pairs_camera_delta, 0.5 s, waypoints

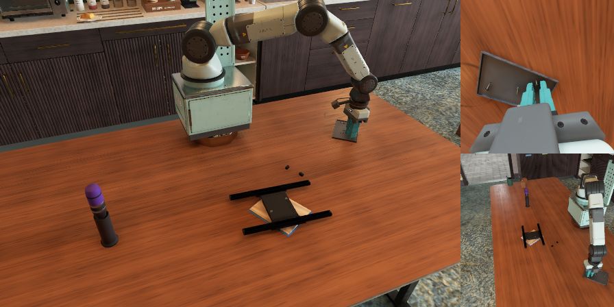R 484 -81 1326, 1 81 59, 22 58 -79, 14. Camera 1505, -1 -80 -59

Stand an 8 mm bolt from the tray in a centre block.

position x=-5 y=-22 z=-18 grip=+8
